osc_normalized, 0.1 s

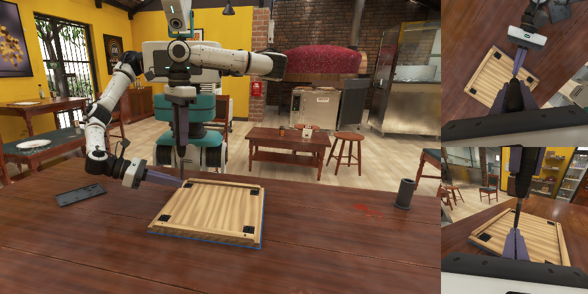R 462 77 77, -25 91 -33, 97 26 0, 2. L 456 90 223, 1 -1 -100, -77 -64 -1, 30. Base. Camera 1166 294 440, -94 -11 -31, -11 99 1

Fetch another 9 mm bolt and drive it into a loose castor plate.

[0.000, 0.000, 0.000, 0.000, 0.000, 0.000, 1.00, 0.007, -0.006, 0.004, 0.000, 0.000, 0.000, 0.99, 0.000, 0.000, 0.000]
